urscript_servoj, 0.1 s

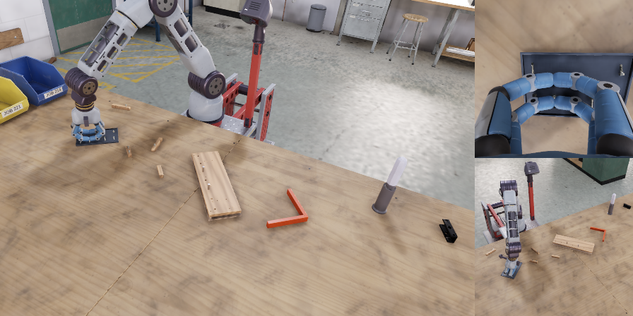R joints 22 28 107 -16 49 -145, 783 -242 5, -11 -18 -98, -70 72 -5, 0, tips 18 -6 130, 18 5 129, -18 7 130, -18 -7 130. Torso joints 207. Base. Camera 1561 660 764, -75 -29 -59, -42 90 9
servoj([0.3831, 0.4829, 1.8638, -0.2793, 0.8480, -2.5274])
rq_move(255)
set_thumb([0.018, -0.006, 0.130])
set_index([0.018, 0.005, 0.129])
set_middle([-0.018, 0.007, 0.130])
set_ring([-0.018, -0.007, 0.130])
set_torso([0.207])
set_base([0.000, 0.000, 0.0000])

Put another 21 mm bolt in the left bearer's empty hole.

servoj([0.3815, 0.4762, 1.8583, -0.2778, 0.8606, -2.5292])
set_thumb([0.018, -0.002, 0.128])
set_index([0.018, -0.001, 0.126])
set_middle([-0.018, 0.000, 0.126])
set_ring([-0.018, 0.001, 0.126])
